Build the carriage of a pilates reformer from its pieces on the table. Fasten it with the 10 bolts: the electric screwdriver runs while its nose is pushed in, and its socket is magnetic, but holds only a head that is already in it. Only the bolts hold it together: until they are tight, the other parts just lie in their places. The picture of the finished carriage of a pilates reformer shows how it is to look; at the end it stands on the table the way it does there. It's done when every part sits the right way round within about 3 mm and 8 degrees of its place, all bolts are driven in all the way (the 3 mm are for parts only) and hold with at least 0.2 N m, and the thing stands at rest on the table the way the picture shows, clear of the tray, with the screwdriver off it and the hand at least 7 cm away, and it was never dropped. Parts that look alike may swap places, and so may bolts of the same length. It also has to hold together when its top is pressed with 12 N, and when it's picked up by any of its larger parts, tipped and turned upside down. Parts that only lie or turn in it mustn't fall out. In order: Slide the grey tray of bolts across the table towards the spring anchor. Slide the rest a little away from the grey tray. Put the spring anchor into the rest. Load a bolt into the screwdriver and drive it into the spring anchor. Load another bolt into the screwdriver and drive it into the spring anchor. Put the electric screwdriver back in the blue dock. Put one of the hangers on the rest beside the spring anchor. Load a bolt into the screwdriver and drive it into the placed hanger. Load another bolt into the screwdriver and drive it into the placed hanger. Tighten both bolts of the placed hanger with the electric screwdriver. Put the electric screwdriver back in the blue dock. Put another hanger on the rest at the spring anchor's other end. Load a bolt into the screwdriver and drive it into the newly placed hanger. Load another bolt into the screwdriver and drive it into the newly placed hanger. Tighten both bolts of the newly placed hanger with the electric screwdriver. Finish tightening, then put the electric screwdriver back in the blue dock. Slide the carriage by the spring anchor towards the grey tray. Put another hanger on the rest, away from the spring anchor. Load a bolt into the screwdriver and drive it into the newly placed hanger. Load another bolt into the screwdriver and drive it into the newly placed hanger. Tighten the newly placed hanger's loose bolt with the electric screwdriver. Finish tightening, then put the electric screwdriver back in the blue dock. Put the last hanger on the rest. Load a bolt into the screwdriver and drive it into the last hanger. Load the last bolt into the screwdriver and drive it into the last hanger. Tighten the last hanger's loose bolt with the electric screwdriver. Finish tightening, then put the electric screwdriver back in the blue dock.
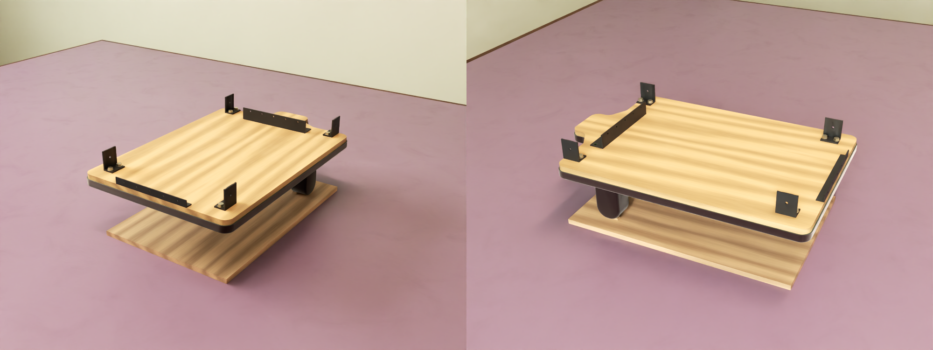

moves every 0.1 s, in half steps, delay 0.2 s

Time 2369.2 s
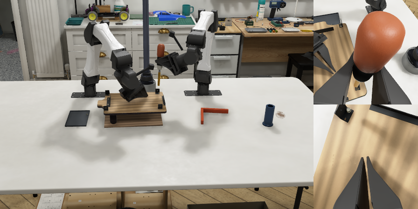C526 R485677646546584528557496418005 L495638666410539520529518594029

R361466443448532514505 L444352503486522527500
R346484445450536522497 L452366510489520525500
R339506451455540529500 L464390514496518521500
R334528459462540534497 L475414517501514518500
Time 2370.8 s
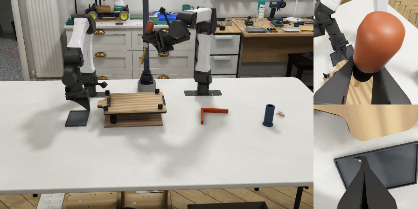C526 R415697640507599492504491400000 L482611664409532526537537585029

R484520505
R487518505
hold
hold
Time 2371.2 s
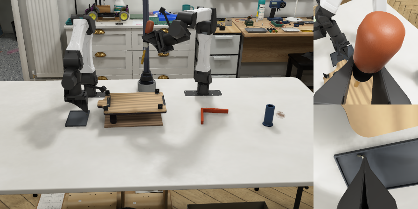C526 R413700641503600495504495400000 L482611664409532526537537585029

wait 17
R495510503503500501500
R503508501504502495500
R505510501506502494500
R507514503508502493500
R506516506509502495500
R506516506509502495500
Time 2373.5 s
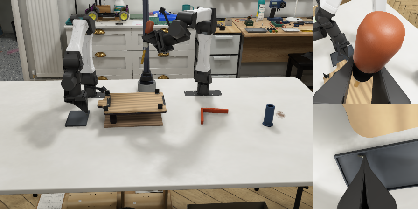C526 R413701641503600496504496400000 L482611664409532526537537585029

R503512501506500494500
R500508496504498495500
R494508494
R485508495504498500500
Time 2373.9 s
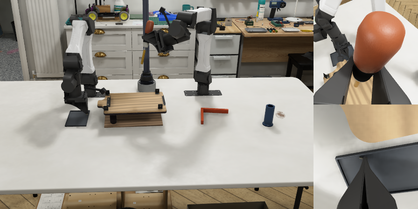C526 R414702642504600498504498400000 L482611664409532526537537585029

R481508495
R476508498504498502500
R474508499
R474508499
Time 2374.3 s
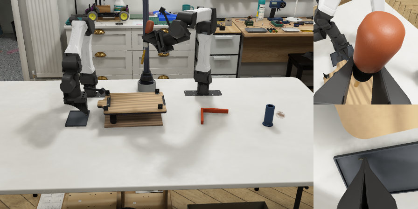C526 R413702641505600498504498400000 L482611664409532526537537585029

R475496496498498504500
R478480490490496506514
R486466488485498506508
R497454488483498507526
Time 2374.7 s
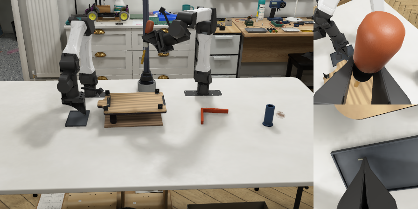C526 R410702641505600498503498400000 L482611664409532526537537585029

R511448491485500506500
R526448496491500505540
R536452502499502503523
R545456506503502501514
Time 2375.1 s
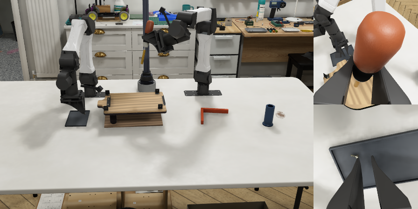C526 R410698640504600493504493400026 L482611664409532526537537585029

R540460509505504501500
R533464508505506501500
R522470506
R511476503
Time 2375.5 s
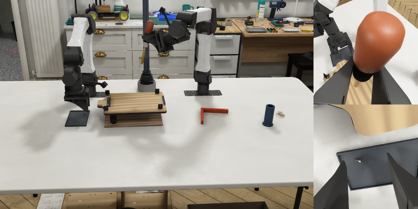C526 R417694640505600494507493400060 L482611664409532526537537585029

hold
hold
hold
hold
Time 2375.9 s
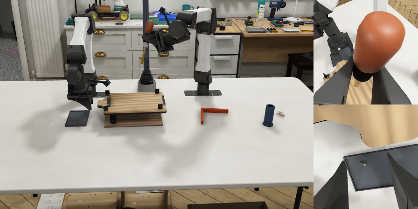C526 R420692642505600497505497400060 L482611664409532526537537585029

hold
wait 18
R499484494495502503503
R496492489493496504500
R491500485494486506496
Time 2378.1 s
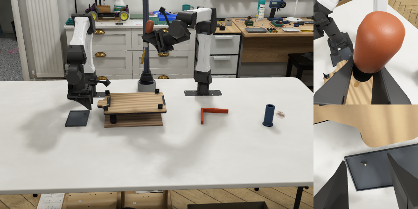C526 R420692642505600497505497400061 L482611664409532526537537585029

R490504483492472507500
R488504484489456509496
R485504483487440510500
R483504482483428510496
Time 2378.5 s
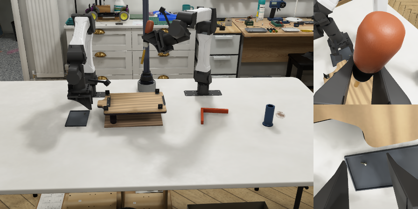C526 R419693642505600497511496401055 L482611664409532526537537585029

R478504483481418511500
R475504482480410514496
R470506481481408516500
R467506480482406517496
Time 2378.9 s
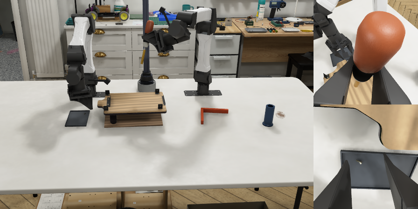C526 R418693642504600493537492407047 L482611664409532526537537585029

R465506476481406518500
R461506474481406518496
R461508474485410518500
R462516476490416518496
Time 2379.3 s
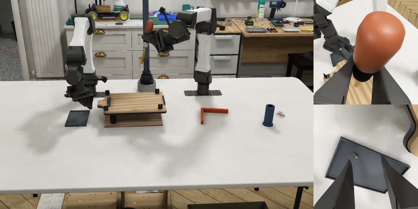C526 R415694642503599488573489433039 L482611664409532526537537585029

R467522480495430515500
R471528482500444512496
R477528485503462510500
R483526487504474507496
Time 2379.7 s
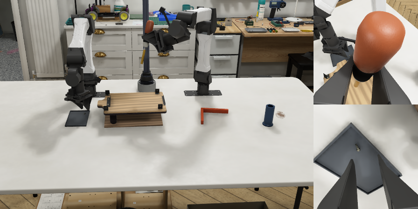C526 R412697641503599487592492461031 L482611664409532526537537585029

R487520487503484505500
R489510486499490505496
hold
R491502485496496505496
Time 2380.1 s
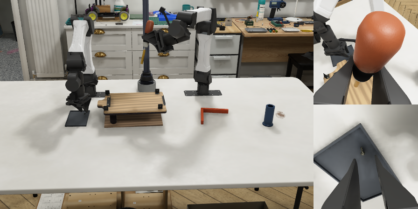C526 R411700642503600491595494469023 L482611664409532526537537585029

hold
R491502485496496505496
hold
hold
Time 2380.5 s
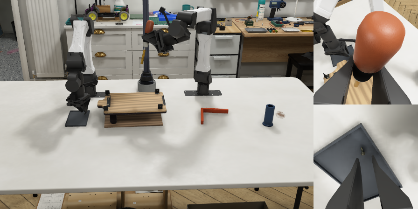C526 R411700642503600491595494469015 L482611664409532526537537585029

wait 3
R492502486498498504503
hold
R492502486498498504495
hold
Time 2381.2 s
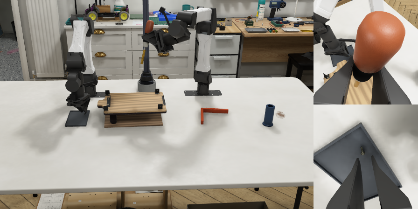C526 R411700642503600491595494469018 L482611664409532526537537585029

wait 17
R495502491499498503500
R501504502503498498500
R507504508505500497500
R506504510507500496500
R506504510
R505504513509500495500
R506506515
R507510517511500496500
R507514517513500495500
R507516517514500496500
R507516517514500496500
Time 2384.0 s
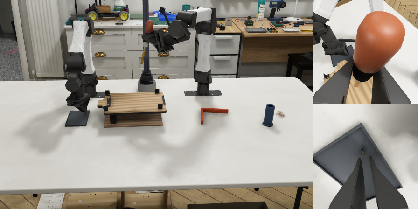C526 R411701642504600492595494469013 L482611664409532526537537585029

R508512514511500496500
R507510512
R505512513511500496500
R505514513511500496500
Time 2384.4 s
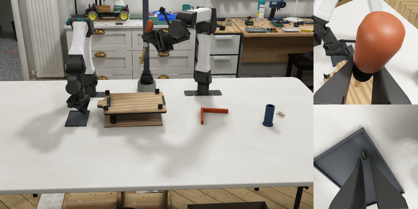C526 R411702643504600495595495469013 L482611664409532526537537585029

R506516515513500495500
R505514513511500496500
R507512512511500496500
R507512512
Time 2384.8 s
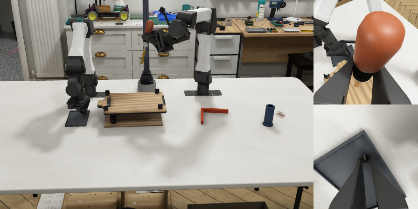C526 R411704644504600498595496469013 L482611664409532526537537585029

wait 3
R504506507507500496500
R502498499500500500500
R500492496496500500497
R499492494
R497492495496500500497
hold
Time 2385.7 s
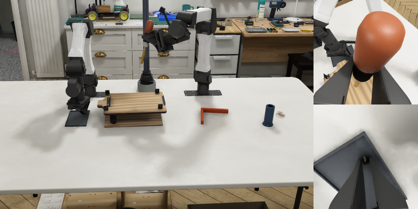C526 R411704644504600499595496469009 L482611664409532526537537585029

hold
hold
R500494496497500502497
hold
hold
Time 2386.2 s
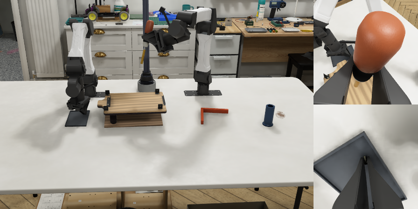C526 R411704644504600498595496469006 L482611664409532526537537585029

R498494497496500500506
hold
hold
hold
hold
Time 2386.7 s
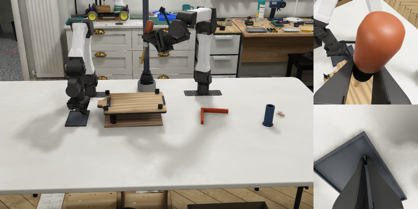C526 R411704644504600498595496469006 L482611664409532526537537585029

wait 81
R500486493494498501500
R502476487491494501500
R500468481487484501500
R495462475485474502500
R489466469485456502500
R483480468490438503500
R478490467496422505500
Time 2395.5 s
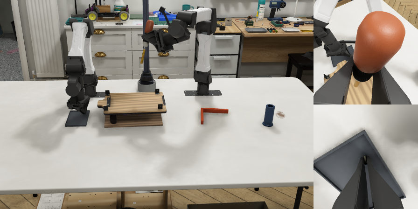C526 R411703643504600497596495472006 L482611664409532526537537585029

R475498466499410505500
R472504461501402506500
R471506459501398506500
R472502454501396506500
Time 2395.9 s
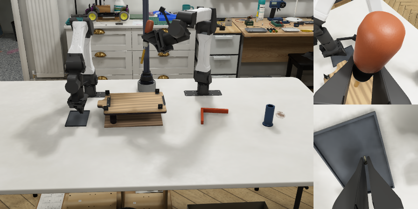C526 R409700638504600492600496498006 L482611664409532526537537585029

R475500450501394506500
R477500446501394506500
R482504446501394506500
R484508449503400505500
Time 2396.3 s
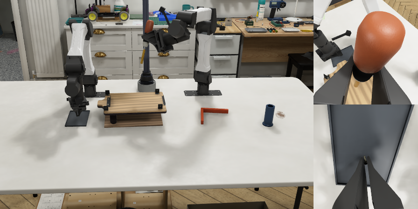C526 R404701631504600493590500545006 L482611664409532526537537585029

R487512454503410505500
R490516464507426503500
R495518475508444502500
R498518485
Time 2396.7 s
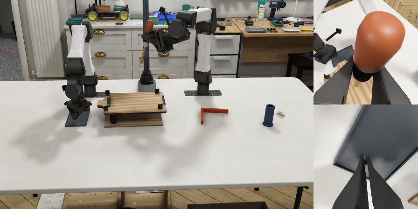C526 R402702625504600494567502574006 L482611664409532526537537585029

R500516493507474500500
R502512496507484500500
hold
hold
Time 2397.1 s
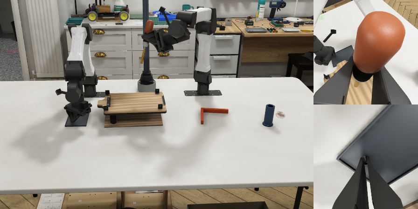C526 R401704622504600497551501586006 L482611664409532526537537585029

hold
hold
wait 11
R504496495500496500500
R501486495496498500515
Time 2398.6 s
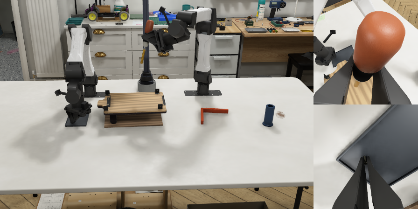C526 R401704623504600498549500587006 L482611664409532526537537585029

R501484495495500499507
R501484495
R501484495
R501484495496500500500
R499484494493502500500
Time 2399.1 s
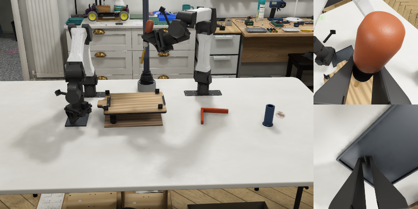C526 R400704622504600497550500587013 L482611664409532526537537585029

R494482494491506501500
R491478496488512500500
R492472498488522500500
R491470505487538498500
R492474514489554497500
R494480522492572495500
R498486529494584494500
